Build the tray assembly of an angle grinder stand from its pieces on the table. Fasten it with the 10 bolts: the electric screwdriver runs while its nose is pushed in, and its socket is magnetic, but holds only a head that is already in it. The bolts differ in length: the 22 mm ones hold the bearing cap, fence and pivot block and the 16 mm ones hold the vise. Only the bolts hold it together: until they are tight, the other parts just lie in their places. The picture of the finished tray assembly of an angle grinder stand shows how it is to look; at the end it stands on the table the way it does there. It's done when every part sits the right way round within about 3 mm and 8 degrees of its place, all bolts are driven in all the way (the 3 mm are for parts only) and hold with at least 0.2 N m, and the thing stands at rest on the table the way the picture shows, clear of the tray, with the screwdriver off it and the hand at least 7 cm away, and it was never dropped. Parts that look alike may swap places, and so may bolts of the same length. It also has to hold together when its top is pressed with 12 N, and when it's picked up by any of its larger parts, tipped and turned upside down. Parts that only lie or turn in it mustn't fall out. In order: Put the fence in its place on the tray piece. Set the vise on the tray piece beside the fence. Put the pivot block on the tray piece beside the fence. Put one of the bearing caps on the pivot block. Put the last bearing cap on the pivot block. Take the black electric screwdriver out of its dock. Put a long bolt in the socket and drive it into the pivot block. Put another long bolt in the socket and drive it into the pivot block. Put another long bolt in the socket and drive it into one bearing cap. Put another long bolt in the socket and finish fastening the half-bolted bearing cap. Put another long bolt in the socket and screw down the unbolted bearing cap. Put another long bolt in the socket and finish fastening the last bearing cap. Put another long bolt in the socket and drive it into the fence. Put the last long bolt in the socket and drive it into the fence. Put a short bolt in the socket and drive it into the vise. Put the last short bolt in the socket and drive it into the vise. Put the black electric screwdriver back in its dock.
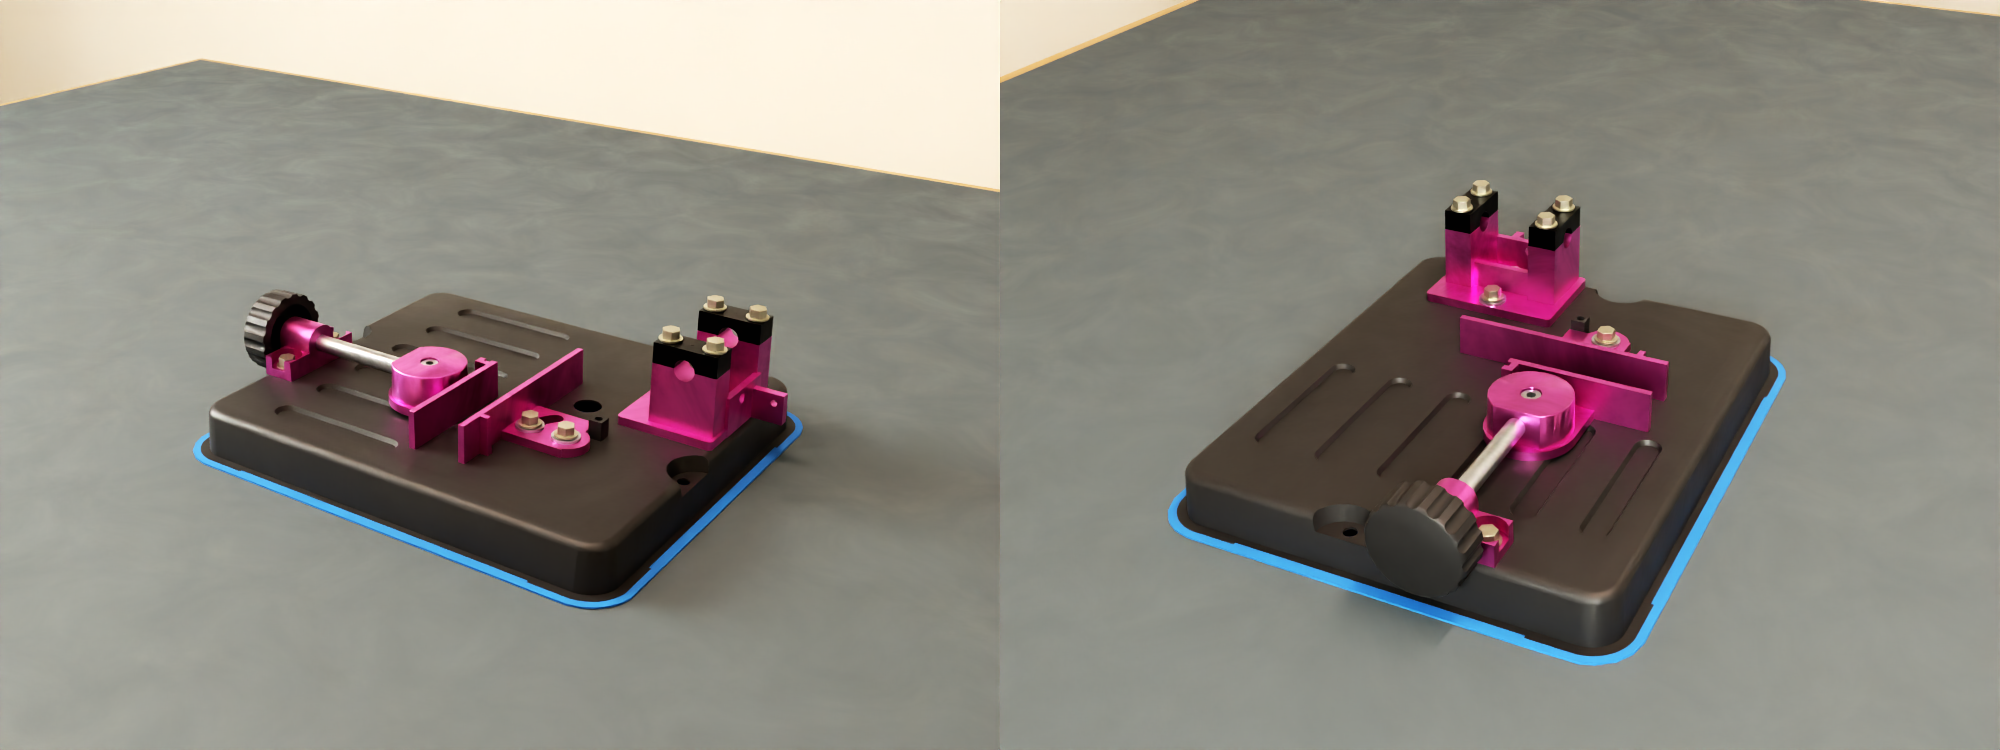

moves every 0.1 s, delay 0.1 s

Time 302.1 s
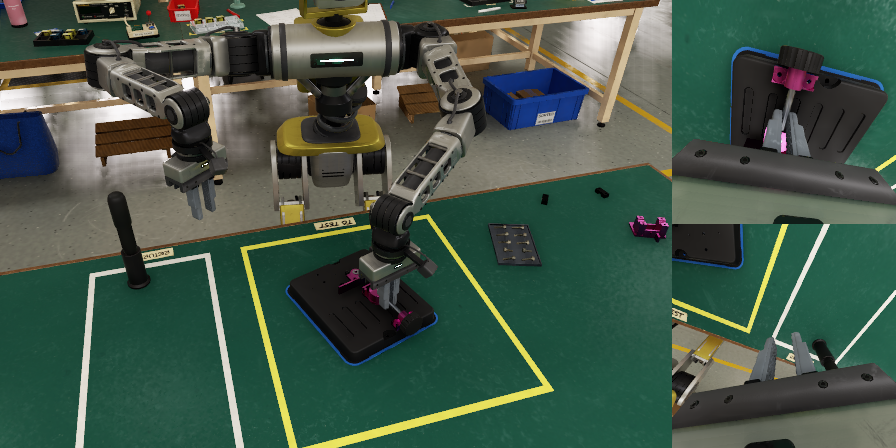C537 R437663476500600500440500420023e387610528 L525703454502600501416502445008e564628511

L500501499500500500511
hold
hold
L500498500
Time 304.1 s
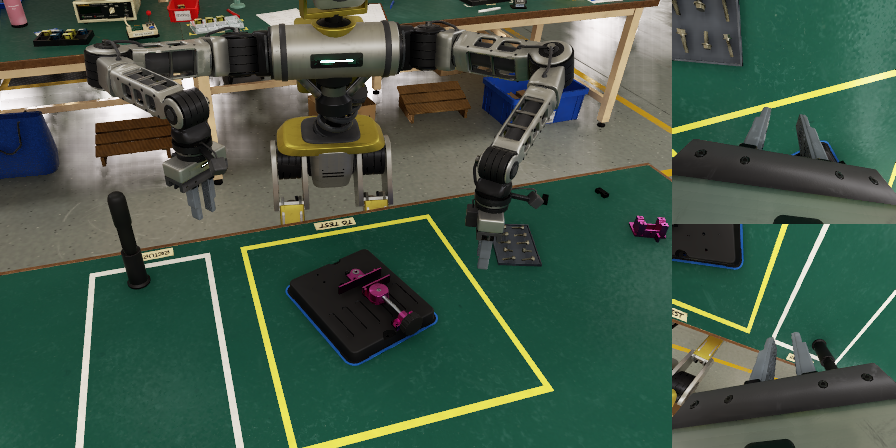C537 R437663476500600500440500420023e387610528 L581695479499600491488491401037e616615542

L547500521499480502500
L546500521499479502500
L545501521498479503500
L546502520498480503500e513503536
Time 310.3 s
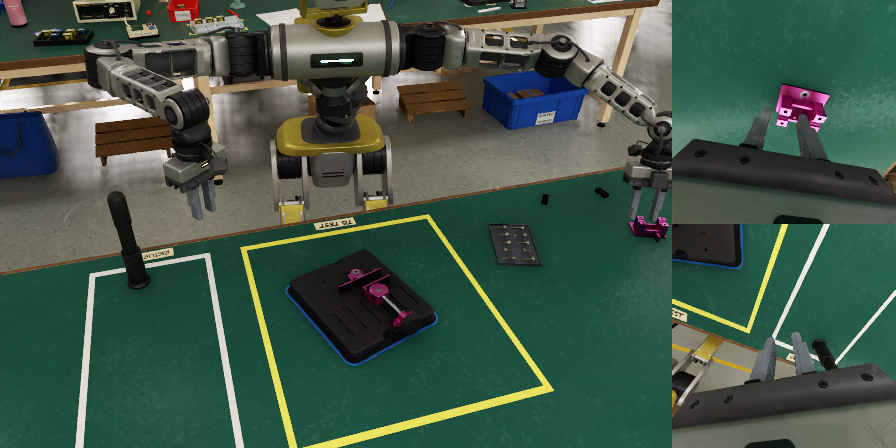C537 R437663476500600500440500420023e387610528 L680704521496597475599500486037e629625576

L500511497
L500507499
L500504500
hold
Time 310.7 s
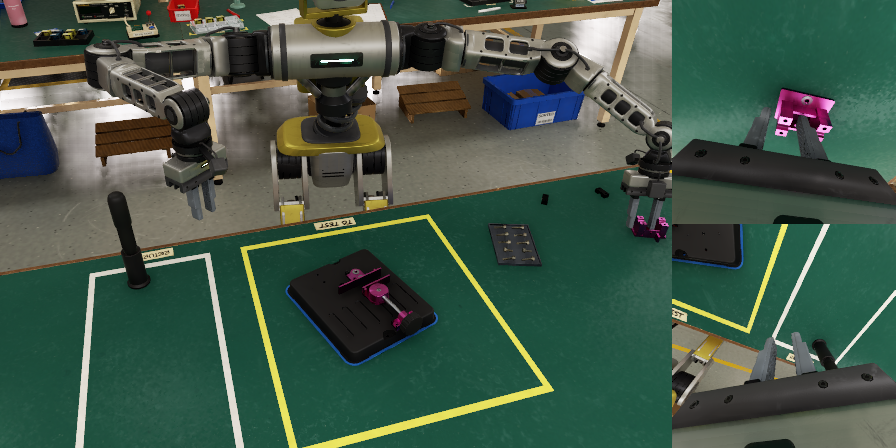C537 R437663476500600500440500420023e387610528 L680708520496597475599500486037e629626574

hold
L500500499500500500463
hold
hold
hold
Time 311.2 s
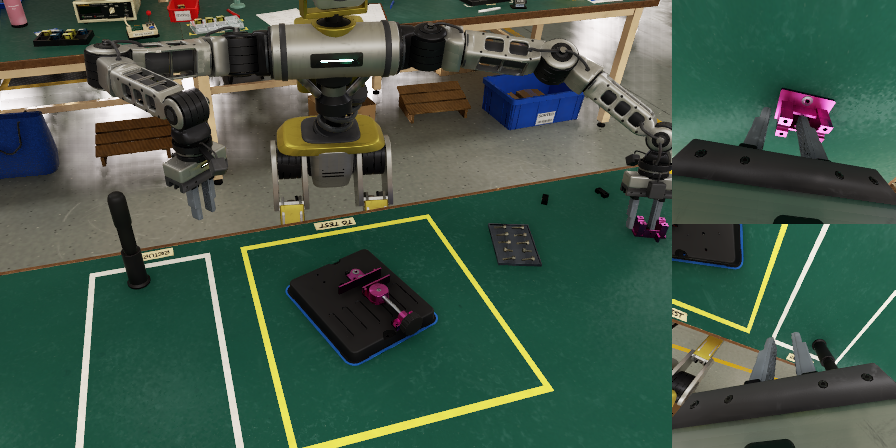C537 R437663476500600500440500420023e387610528 L680708520496597475599500486037e629626574

hold
hold
hold
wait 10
L500498500
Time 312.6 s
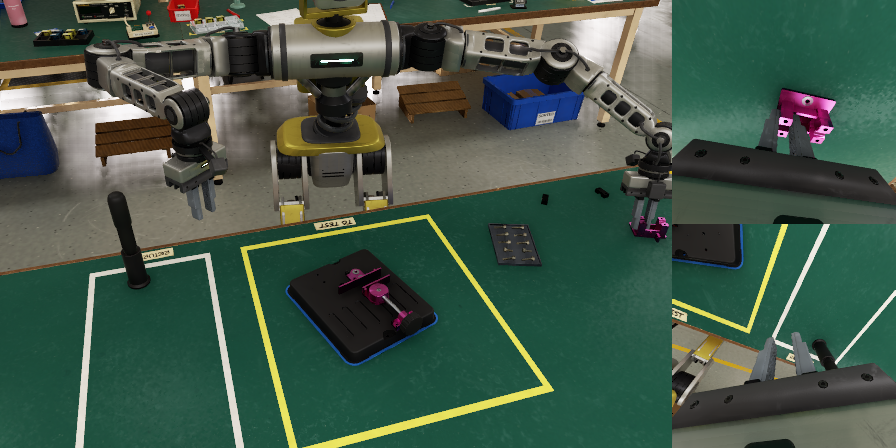C537 R437663476500600500440500420023e387610528 L680708520496597475599500486015e629626574

L500493500
L498488500
L492482499501503499500
L484478498501506499500
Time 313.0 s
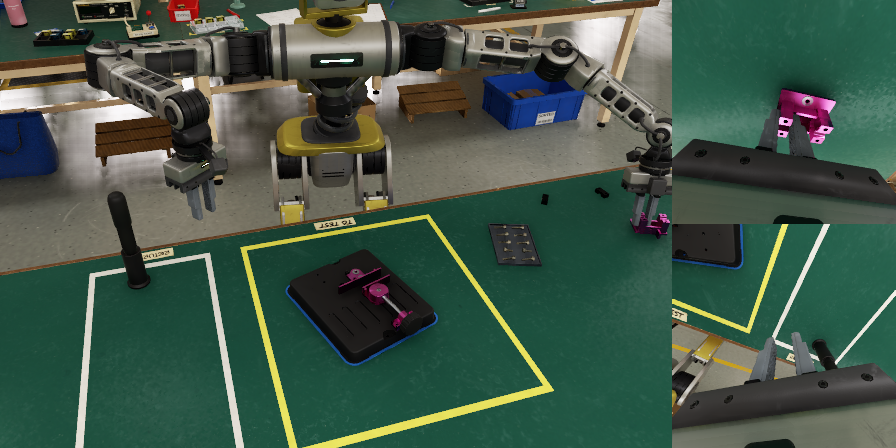C537 R437663476500600500440500420023e387610528 L679703520497597475599500484015e630624577

L473477494501510499500
L464480491502513498500
L456483490503516497500
L451485490503518497500
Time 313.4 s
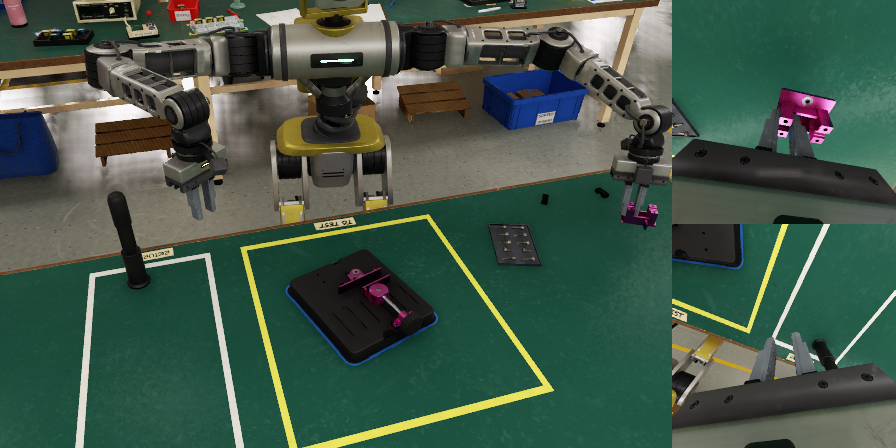C537 R437663476500600500440500420023e387610528 L664694517496598479594497466015e630622588

L449487489503519498500
L448490489503520498500
L448491489503520498500
L448491488502520499500
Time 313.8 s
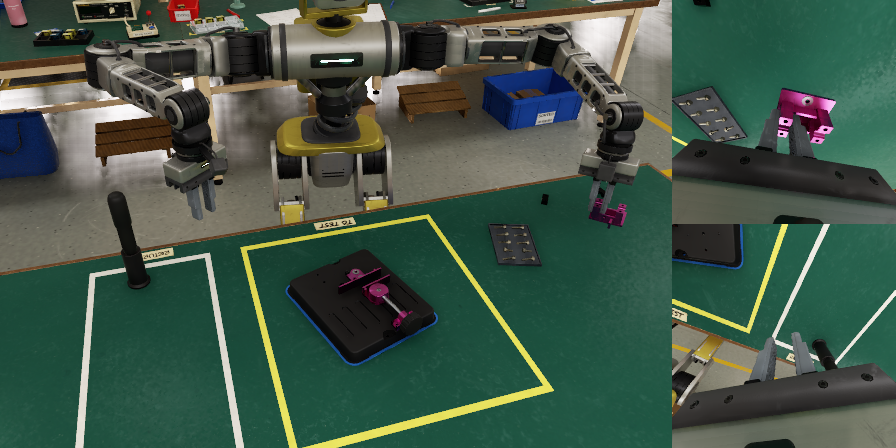C537 R437663476500600500440500420023e387610528 L642689512495599484580495441015e630622590

L447491487502520499500
L447492487503520499500
L447493488503520499500
L447494488502519499500
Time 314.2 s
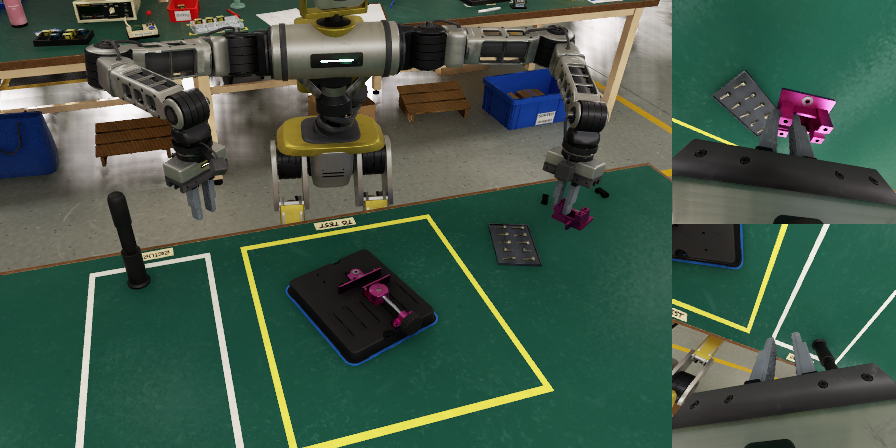C537 R437663476500600500440500420023e387610528 L619686507493599490559496419015e630621584

L448495489502519500500e499493473
L448496489502520500500
L448498488502520500500e495492465
Re500505501 L448499488502520500500
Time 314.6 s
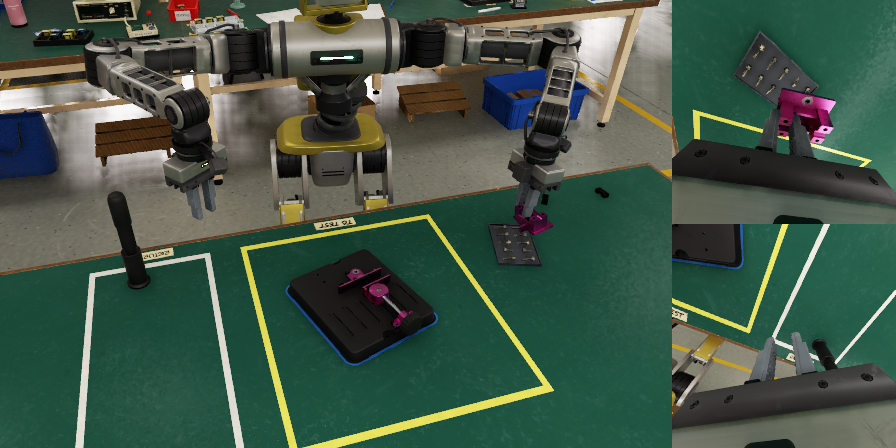C537 R437663476500600501440500420023e387609528 L596684503492600496533499406015e629619571

L447498489502520501500e490492460
Re500503501 L446498489502520501500
L446499488502520502500e482490455
Re500504501 L446504489502520502500
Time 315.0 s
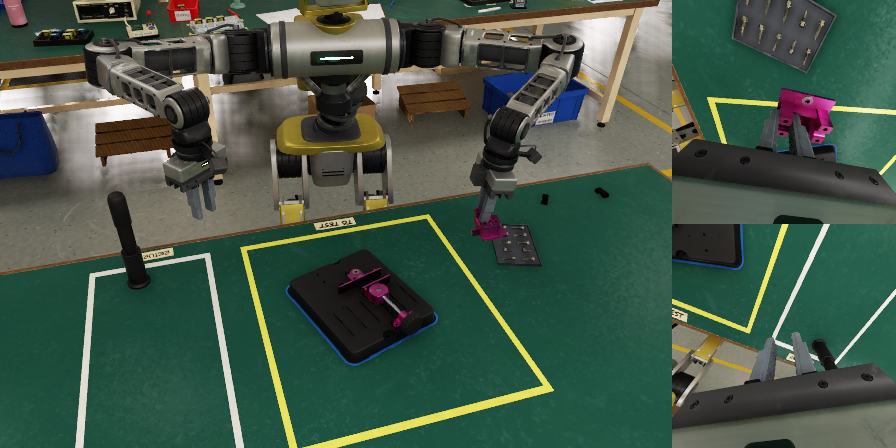C537 R437663476500600500440500420023e387610528 L573684498490599502503503400015e623617552

L447502486501520502500e474494456
L447505488502519502500
L447501487501519502500
L447502489501520503500
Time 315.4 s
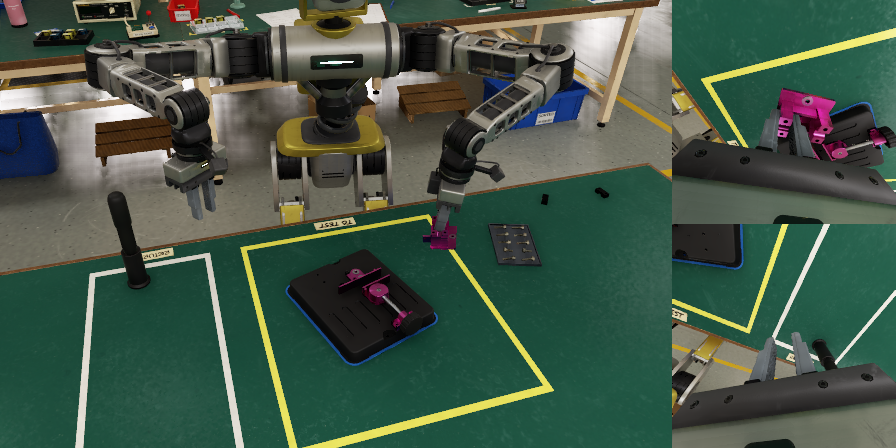C537 R437663476500600500440500420023e387610528 L549686493489599508473505404015e610616534

L447504488501520504500
L448507488501519503500
L449508488501519503500
L450507487501519504500
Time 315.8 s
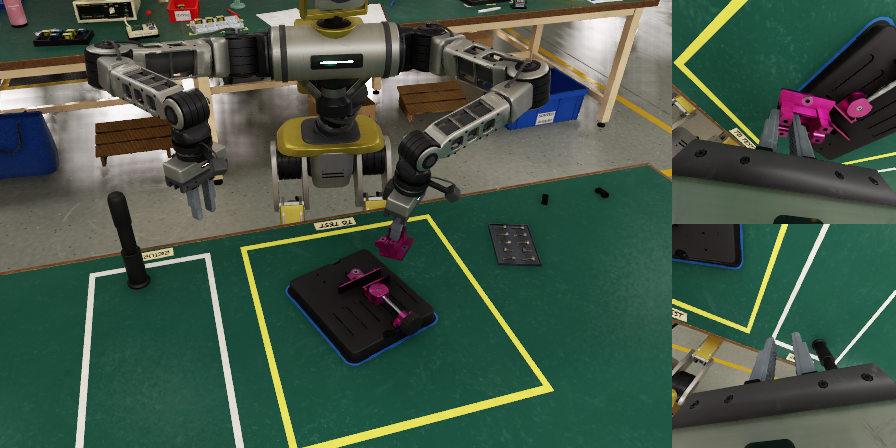C537 R437663476500600500440500420023e387610528 L527688488488598514446505416015e592619520

L449507488501519505500
L450509489500519505500
L454510490500517504500
L460511490500515504500
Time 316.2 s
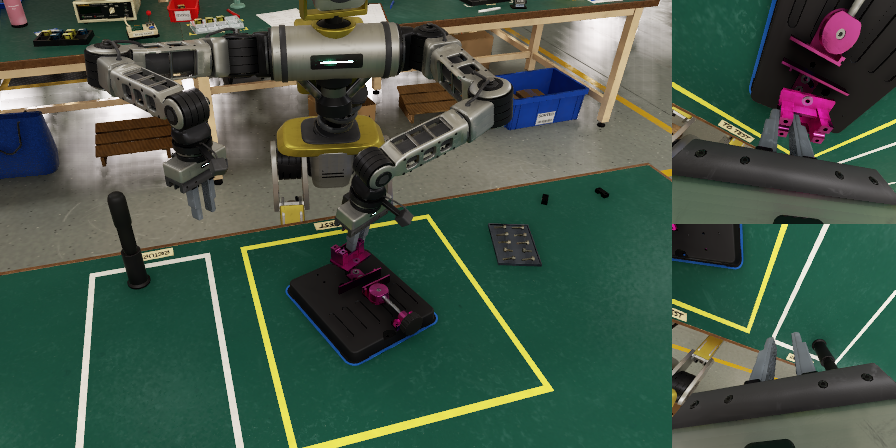C537 R437663476500600500440500420023e387610528 L505692484487597519425503434015e572625512

L469510492500512503500
L478507494500508502500
L489504497500504501500
hold
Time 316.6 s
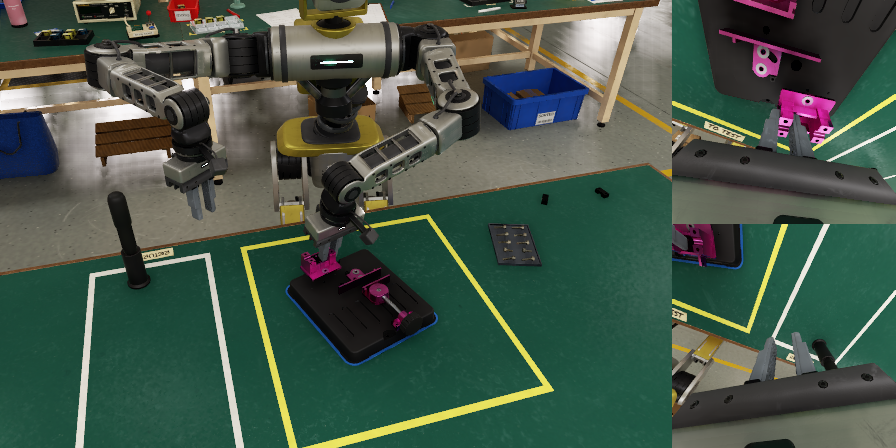C537 R437663476500600500440500420023e387610528 L495695481486597522416501445015e560629510

hold
hold
hold
hold
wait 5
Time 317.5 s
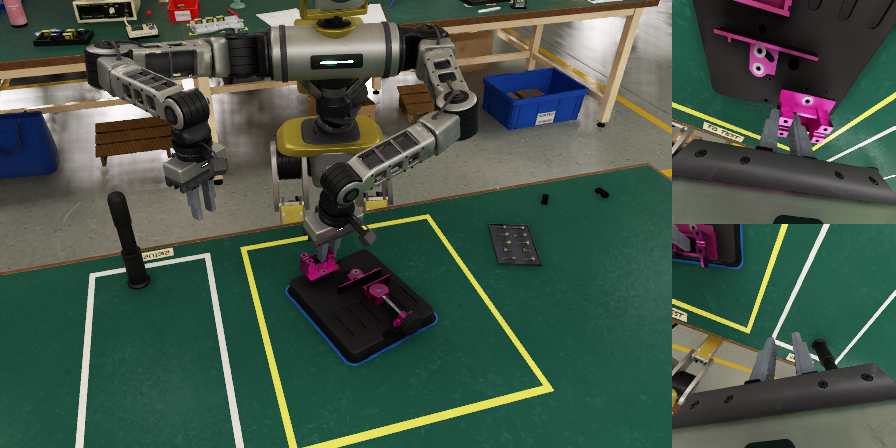C537 R437663476500600500440500420023e387610528 L495695481486597522417500445015e560629510

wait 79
L501504500
L501508500
L500510500
L499510500
L499508499
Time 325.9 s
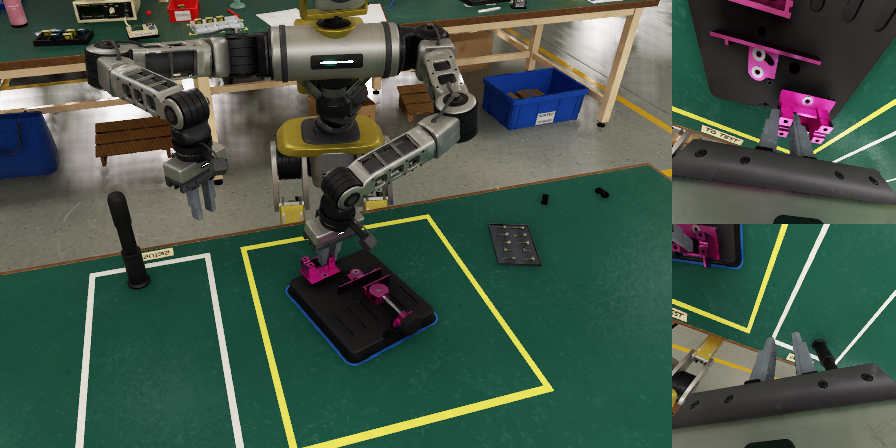C537 R437663476500600500440500420023e387610528 L495699481486597522417501445015e560631511

L500506499
L500504499
L500503500
hold
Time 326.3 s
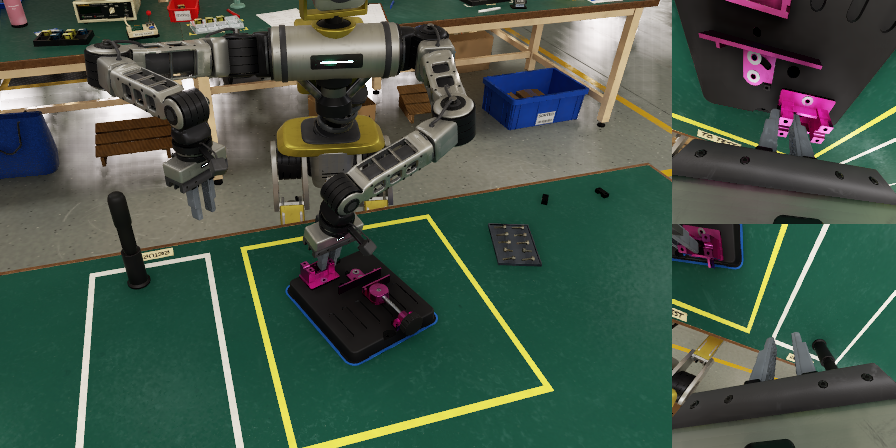C537 R437663476500600500440500420023e387610528 L495701481486597522416500445015e560632511

L500501500500500500500
hold
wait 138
L500501500500500500514
L500501500500500500510
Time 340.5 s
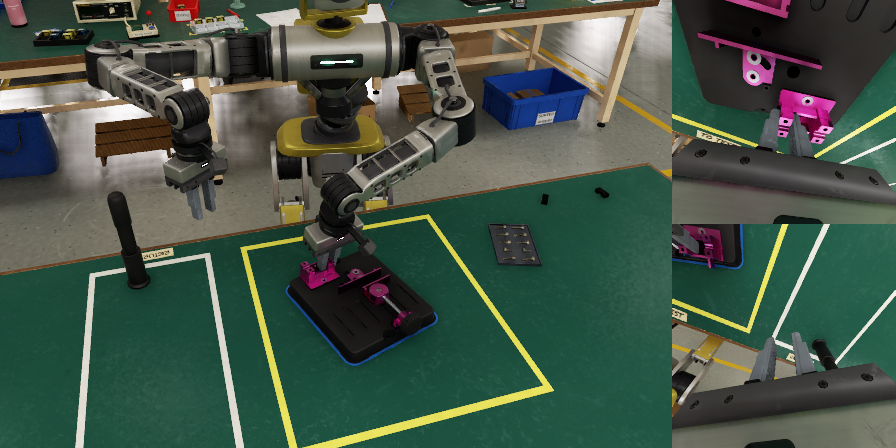C537 R437663476500600500440500420023e387610528 L495701481486597521416500445018e560632511

L500500500
hold
L500498499
L501494499
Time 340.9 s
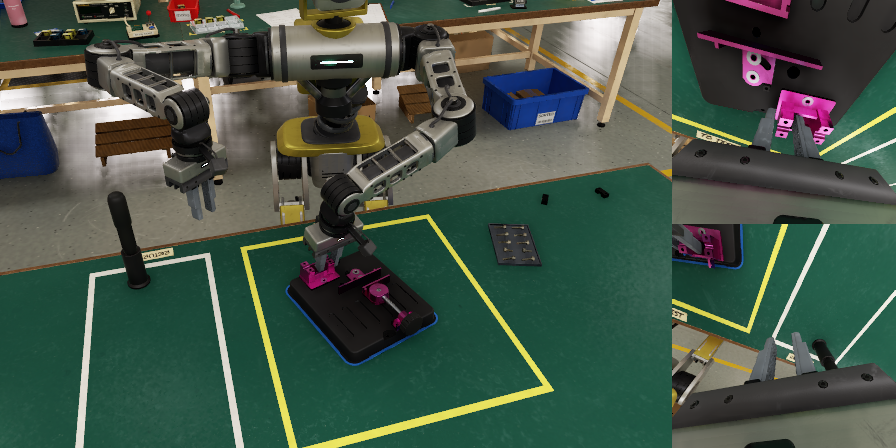C537 R437663476500600500440500420023e387610528 L495701481486597521416500445025e560632511

L502489498
L503484497
L505482498
L510482501500498500500
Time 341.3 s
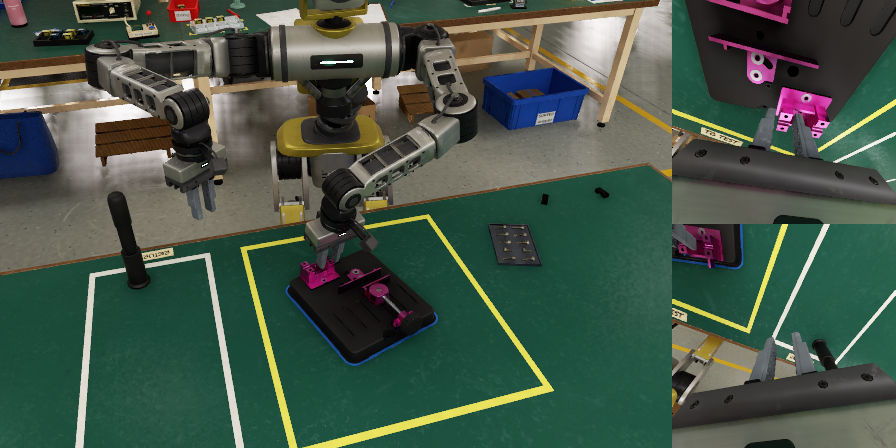C537 R437663476500600500440500420023e387610528 L496696480486597521416500445025e561629510

L518486506500496499500
L528490511500494498500e531486505
Re499500500 L536494516500492497500
L543496520500491497500
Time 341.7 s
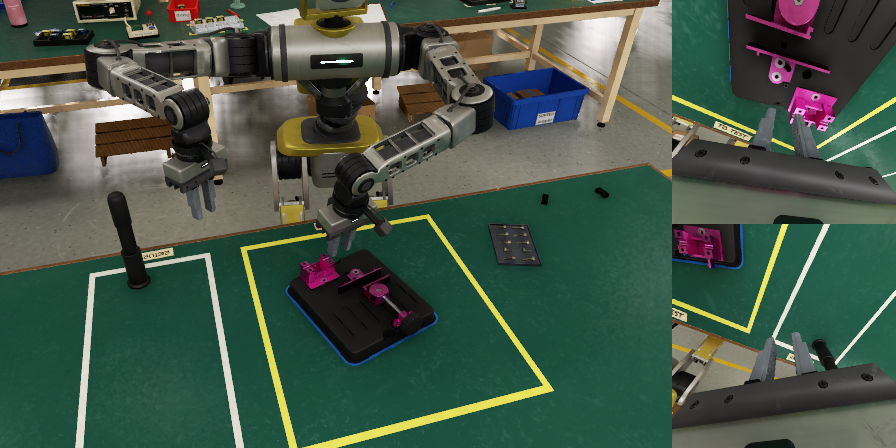C537 R437663476500600500440500420023e387609528 L505690483486597520421501439025e574623512

L546498522500490497500
L547496522500490497500
L548497522501490497500
L547498521501490497500
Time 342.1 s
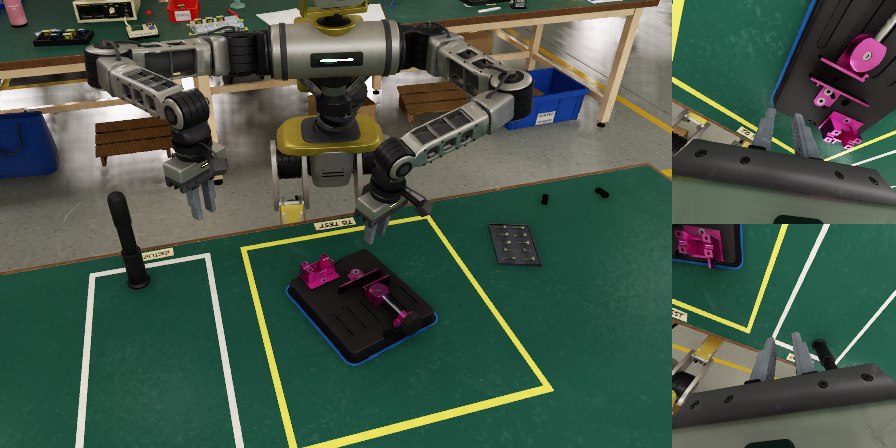C537 R437663476500600500440500420023e387610528 L525689492488598517431504428025e595621521

L547498521500490497531e538491529
Re500500501 L547498523500490496500
L548499524500490497500e535495537
L548500524500489497500
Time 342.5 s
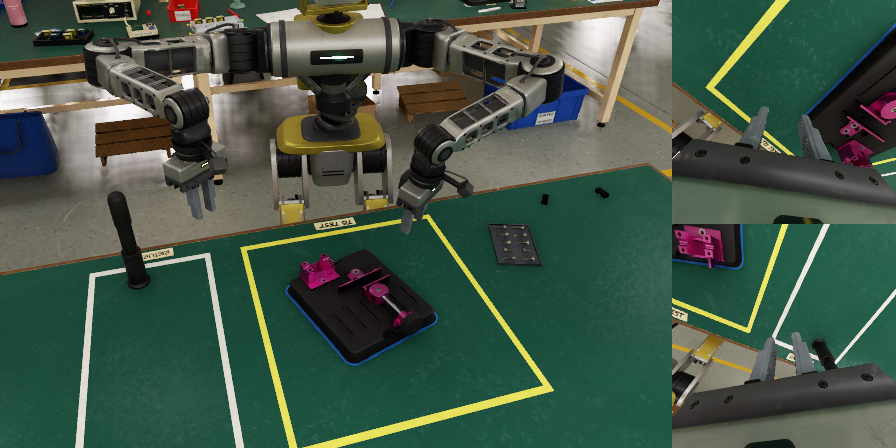C537 R437664476500600500440500420023e387610528 L546689502490598515443507418056e612618536

L547497522499489497500
L546500523500490497500
L546501522500490497500
L546502522500490497500
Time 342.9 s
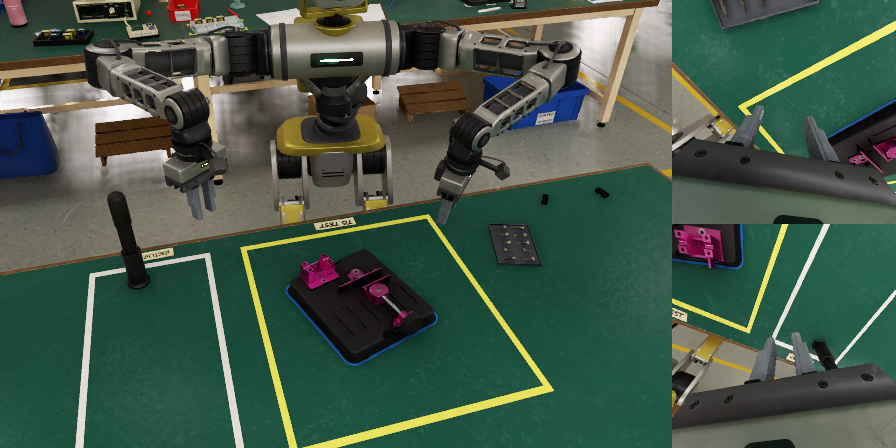C537 R437663476500600500440500420023e387610528 L567688511491599512457507410056e624618555

R500500500 L547502522500490497500
L547502522500490497500
L547502522499489497500
L546502523499489498500
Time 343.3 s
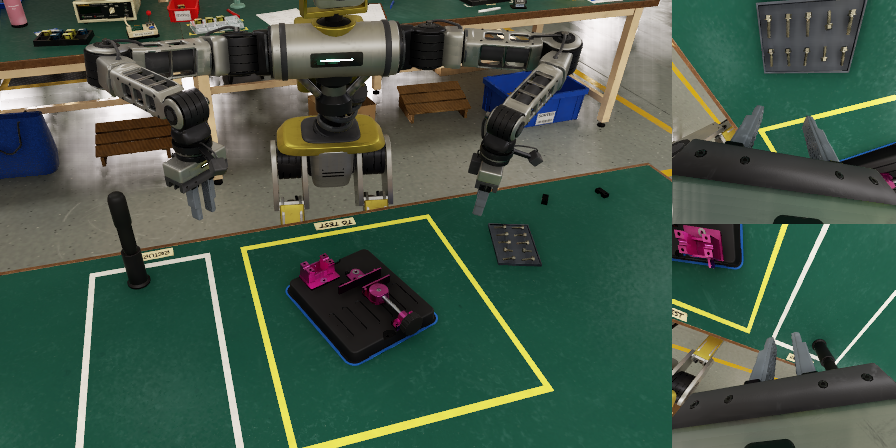C537 R437663476500600500440500420023e387610528 L587689521493599510472508404056e630621577

L546502523499490498500
L547503522500490497500
L547504522500489497500e495508539
L547504522499489498500
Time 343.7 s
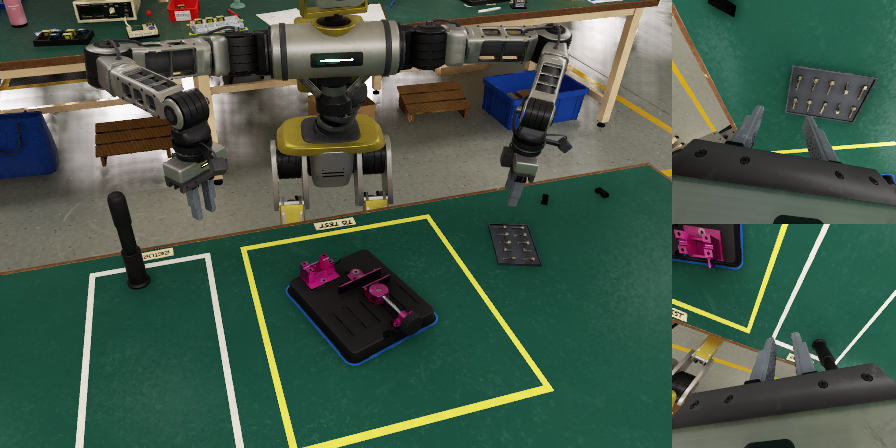C537 R437663476500600500440500420023e387610528 L608690530495600508488507401056e629623596

L548504522499490498500
L548504523499490498500e492505528
Re499499500 L547504523499490498500
L546503523499489498500e492505521
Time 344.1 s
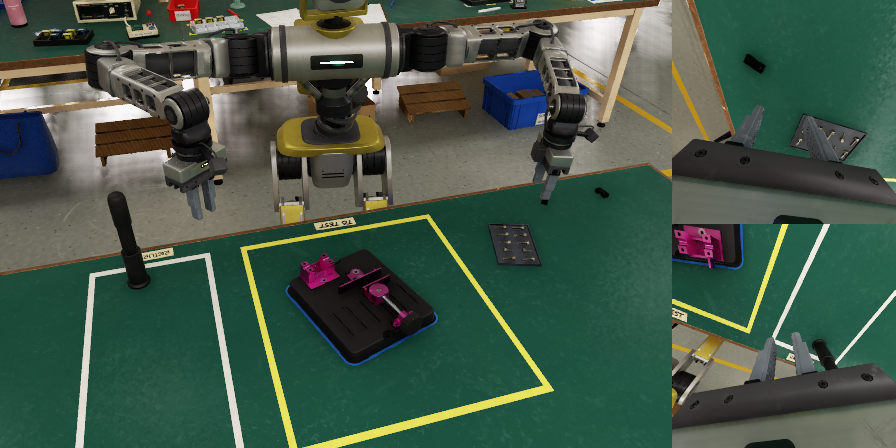C537 R437663476500600500440500420023e387611528 L628692540496600505504506400056e626624609

Re500497501 L546504523498489497500
L546506524499490498500
L547505522499490498500
L546507522499489498500e498503503
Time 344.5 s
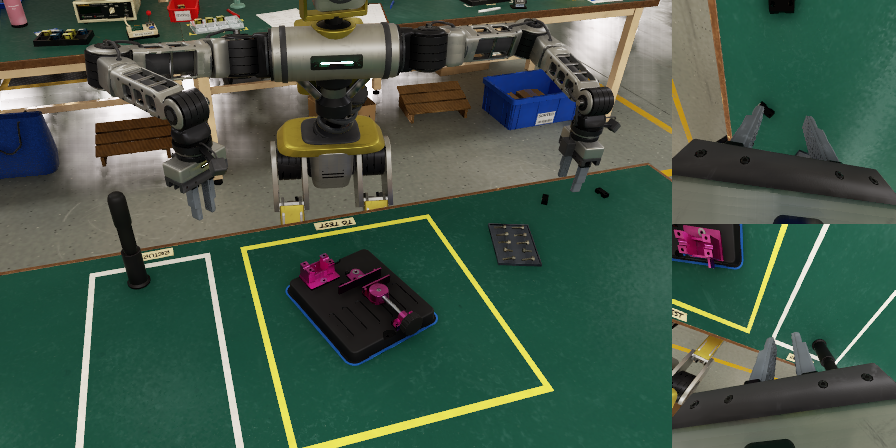C537 R437663476500600500440500420023e387610528 L649694550498600503519503402056e624626614

L544507521498489498500
L541507520498490498500
L536507518499492498500
L528505513500494499500
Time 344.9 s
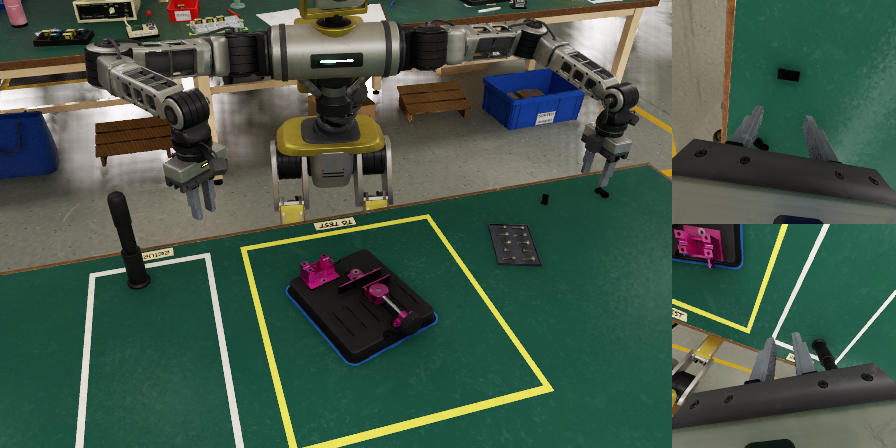C537 R437663476500600500440500420023e387609528 L667697559500600500535500406056e624627613

L520503509500496499500
L510501504500498499500
hold
hold
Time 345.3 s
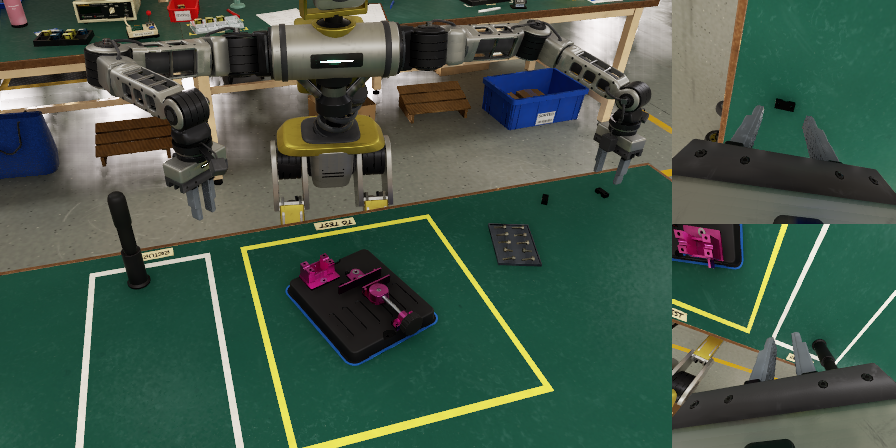C537 R437663476500600500440500420023e387609528 L674698562500600500539500408056e625626611

L500500500
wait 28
L500501500
L500504500
L500509500e500504499
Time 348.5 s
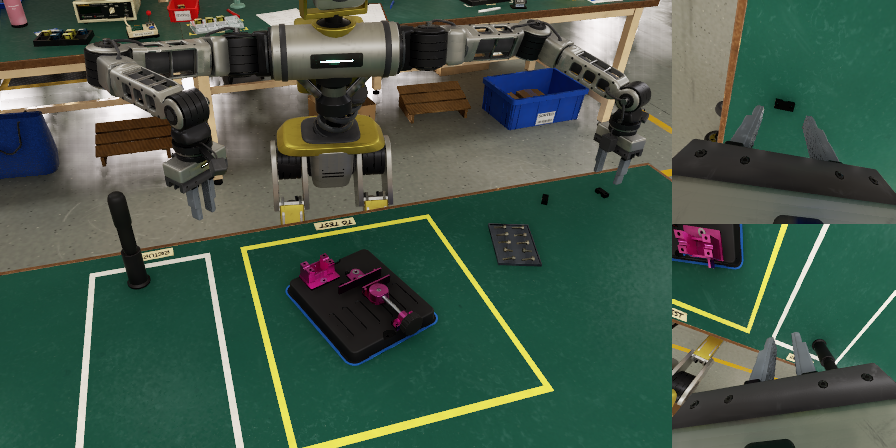C537 R437663476500600500440500420023e387609528 L674698562501600500539500408056e625626611

L500515500
L500520499500499500500
L500520499
L500518499
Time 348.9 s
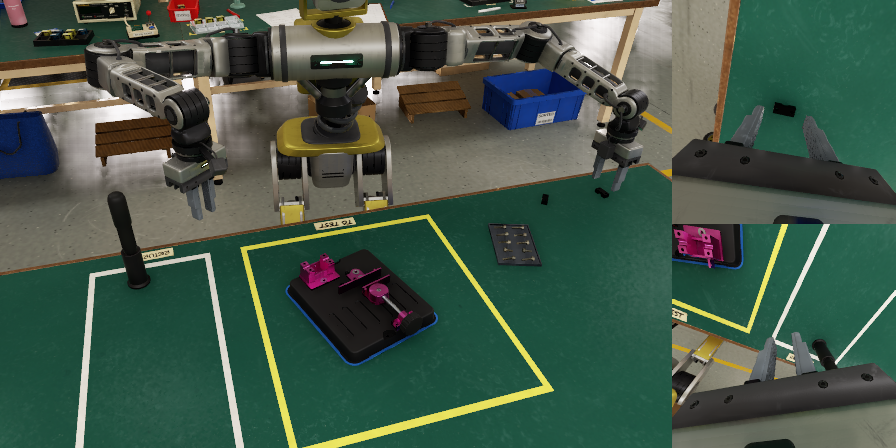C537 R437663476500600500440500420023e387610528 L674705562501600500540500408056e625627609

L500513499
L500509499
L500505500
hold
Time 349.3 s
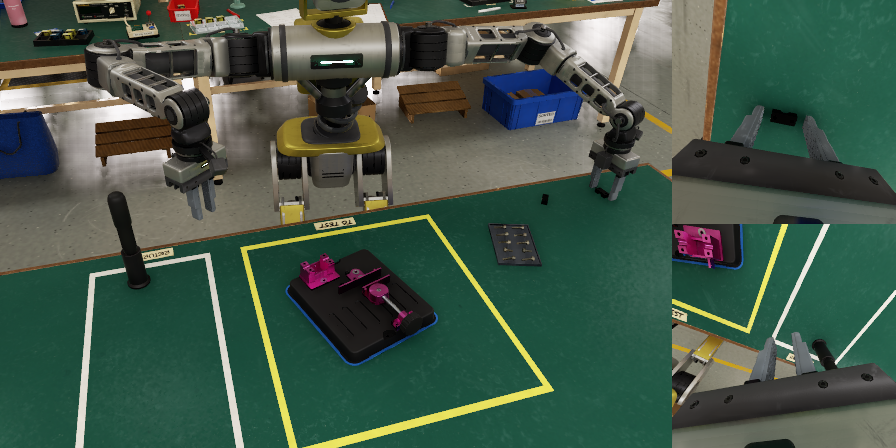C537 R437663476500600500440500420023e387610528 L674711561501600500540500408056e626627607

hold
L500500500500500500460
L500500500500500500460
L500500500500500500460
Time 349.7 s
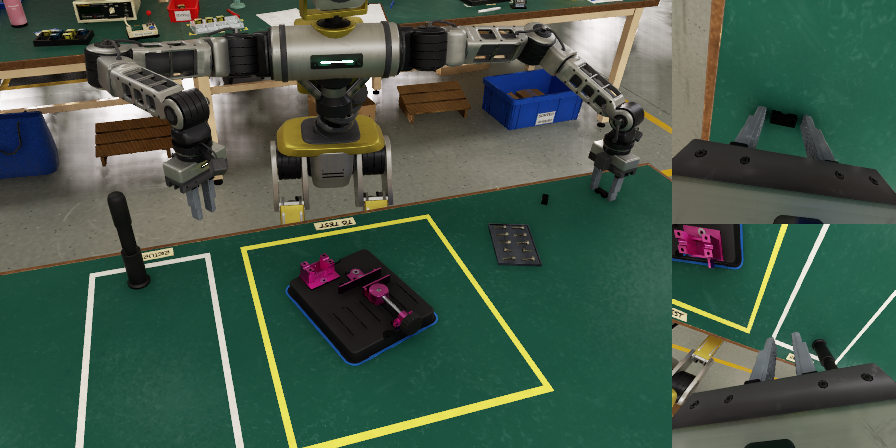C537 R437663476500600500440500420023e387610528 L674711561501600500540500408033e626627607

L500500500500500500490
L500500500500500500490
L500500500500500500490
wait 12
L500496500
L499491500
L495487498500502500500
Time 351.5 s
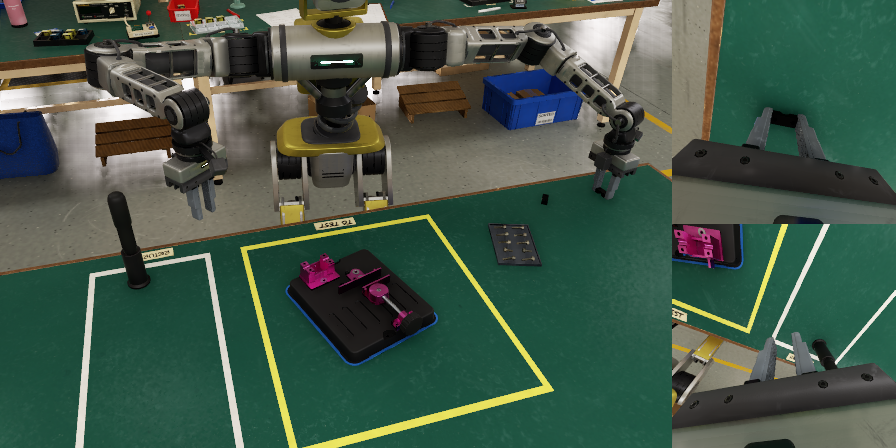C537 R437663476500600500440500420023e387610528 L674709561501600500540500408033e626627608

L489484495500505500500e495502511
Re499501500 L480484491500510500500
L471486487500514500500
L462490484500518500500
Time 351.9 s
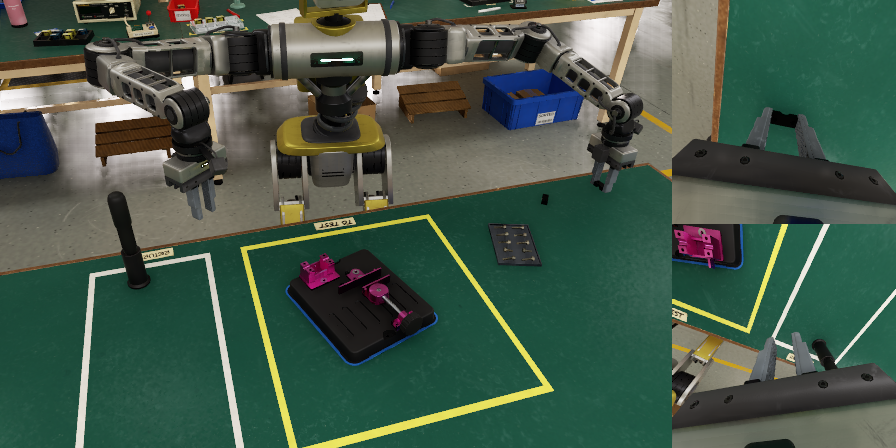C537 R437663476500600500440500420023e387610528 L668703558501600500530499405033e624628613

L456494479500521500500
L453497477500523501500
L452497476500523501500e501500498
L452497477500523501500
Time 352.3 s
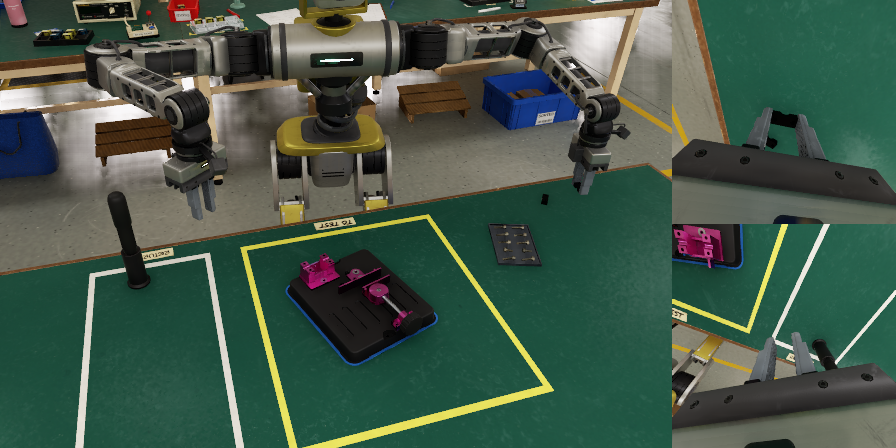C537 R437663476500600500440500420023e387610528 L649700550501600500498500400033e623626615

L453496478500522501500
L453495478500522500500
L453496477500523500500e507499482
L453497477500523501500
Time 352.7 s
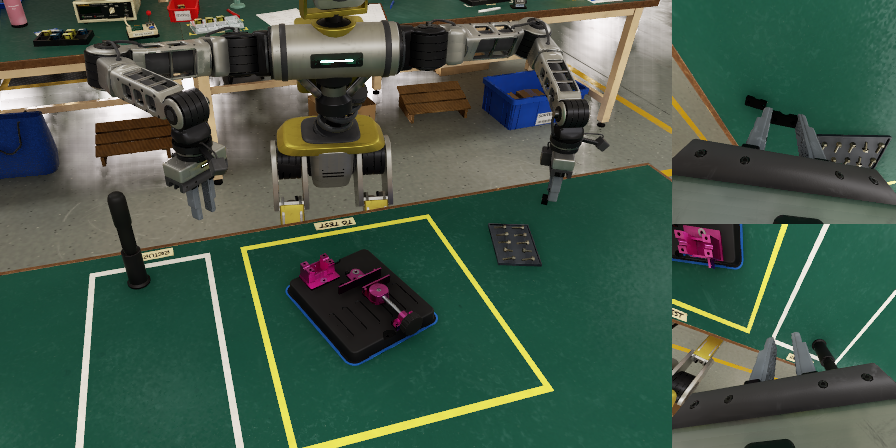C537 R437663476500600500440500420023e387610528 L628698540501600499465500406033e626625609

L454498478500522501500
L453498478500522501500
L453497477500523500500
L453496477500523500500
